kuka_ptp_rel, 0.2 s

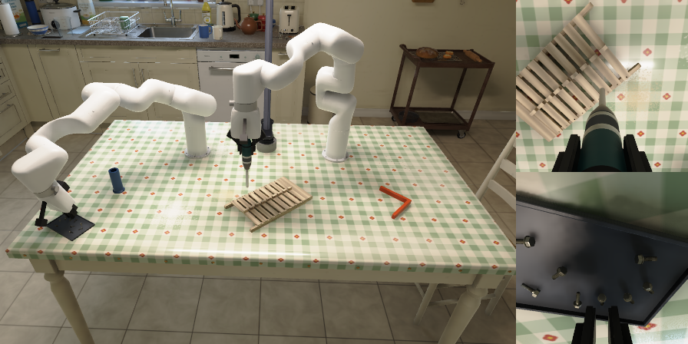R joints -35 61 1 53 -7 84 -19, 555 -707 39, -32 8 -94, -24 -97 0, 10. L joints 31 15 17 94 -5 72 49, 437 -65 260, 0 1 -100, -1 -100 -1, 34. Camera 1507 12 891, -82 -3 -57, -4 100 1

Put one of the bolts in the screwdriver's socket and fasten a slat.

R: PTP_REL {A1 0.05, A2 0.06, A3 0.00, A4 0.54, A5 0.00, A6 -0.60, A7 0.12}
L: GRIP(0.3)
